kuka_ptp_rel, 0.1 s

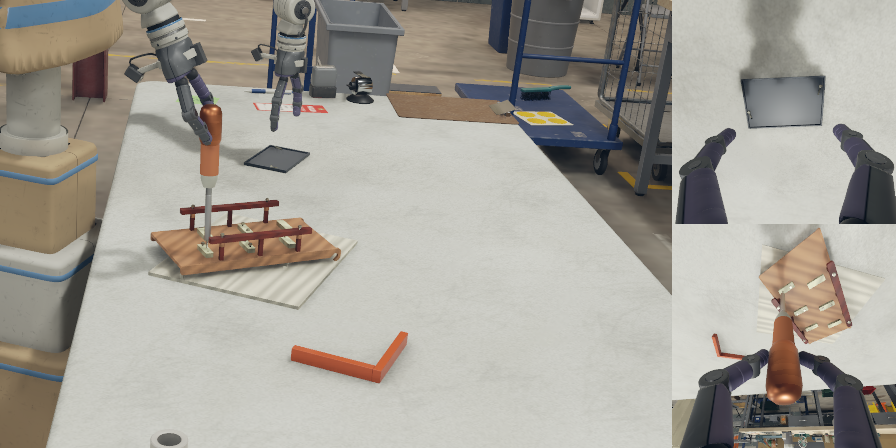R joints 111 38 -109 122 -68 -16 74, 439 -227 237, 44 7 -90, -13 99 2, 29, tips 0 -23 145, 0 22 145. L joints 84 54 -99 95 -75 -6 38, 376 387 99, 0 1 -100, 6 100 1, 114, tips 0 66 146, 0 -65 146. Torso joints 533. Base. Camera 1030 -1779 739, -22 91 -36, 96 27 9

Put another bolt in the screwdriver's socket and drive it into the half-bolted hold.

R: GRIP(14.0)
L: GRIP(113.6)
